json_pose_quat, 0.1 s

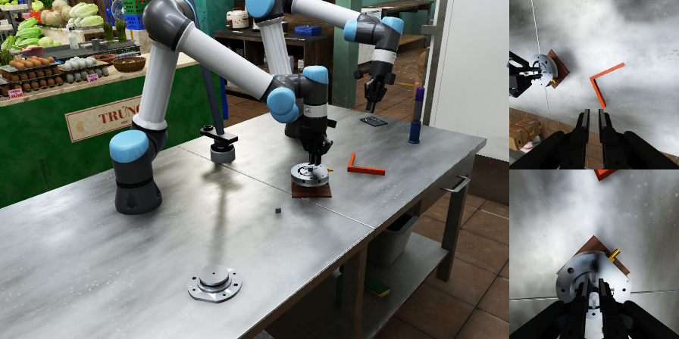R 424 48 109, 2 0 -100, 100 -5 2, 13. L 465 314 231, 0 -35 -94, 0 94 -35, 13. Camera 1184 -959 673, -65 62 -43, 70 71 -4
{"right": {"position": [0.424, 0.048, 0.109], "rotation": [0.009, 0.725, 0.689, 0.006], "gripper": 0.013}, "left": {"position": [0.465, 0.314, 0.231], "rotation": [0.001, 0.000, -0.985, 0.175], "gripper": 0.013}}

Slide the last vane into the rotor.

{"right": {"position": [0.427, 0.025, 0.124], "rotation": [0.009, 0.725, 0.689, 0.005], "gripper": 0.016}, "left": {"position": [0.465, 0.315, 0.231]}}
